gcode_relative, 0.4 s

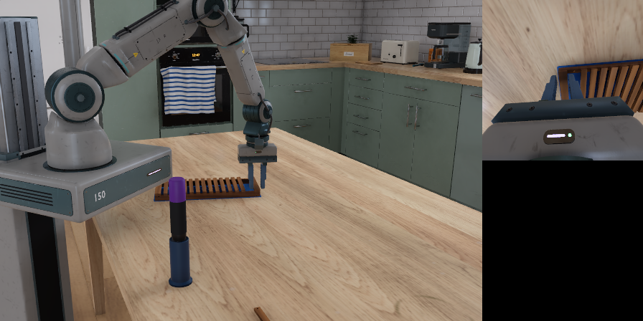R 302 462 34, 0 -1 -100, -84 -55 0, 23. Base. Camera 910 -866 513, -43 86 -27, 90 45 0

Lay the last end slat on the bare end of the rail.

G91 G1 X0.0 Y-0.1 Z0.0 A0.5 B-0.1 C0.0 S13.9
